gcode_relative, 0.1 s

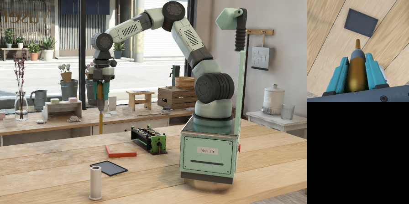R 451 32 321, 0 0 -100, -100 3 0, 30. Camera -154 1513 623, 25 -95 -20, -97 -26 3

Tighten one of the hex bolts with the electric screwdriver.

G91 G1 X-1.3 Y-22.8 Z0.0 A0.1 B0.0 C-3.6 S19.9
